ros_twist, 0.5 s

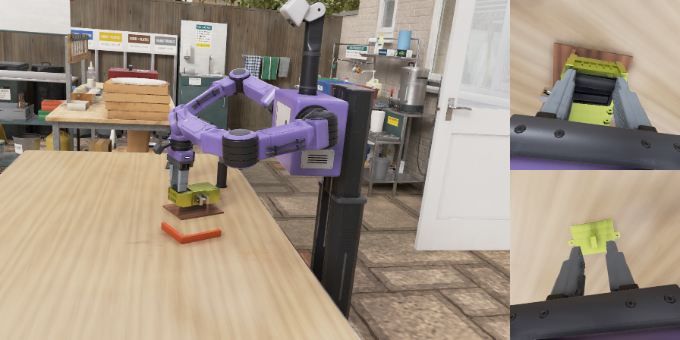R 463 -316 818, 0 1 -100, -78 -63 0, 30. L 475 62 858, 3 -5 -100, 43 -90 6, 49. Base. Camera 514 1579 1320, -18 -95 -25, -98 17 7

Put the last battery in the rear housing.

right_twist: {linear: {x: 0.000, y: 0.000, z: 0.000}, angular: {x: 0.00, y: 0.00, z: 0.00}}
right_gripper: {position: 0.030}
left_twist: {linear: {x: 0.001, y: -0.002, z: -0.009}, angular: {x: 0.07, y: 0.05, z: 0.00}}
left_gripper: {position: 0.044}
cmd_vel: {linear: {x: 0.000, y: 0.000}, angular: {z: 0.000}}
